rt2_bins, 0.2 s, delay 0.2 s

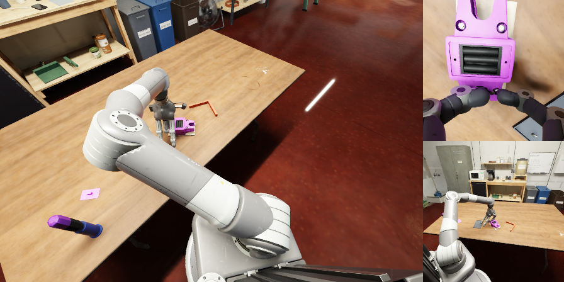R 610 244 51, 0 0 -100, -99 15 0, 9, tips 0 -18 158, 30 125 157, 0 15 160, -30 124 158. Base. Camera 10 143 747, 56 -11 -82, -19 -98 0

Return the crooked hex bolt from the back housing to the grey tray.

0 128 128 128 128 128 128 255 128 130 128 128 128 128 128 126 128 128 128 128 128 128 128
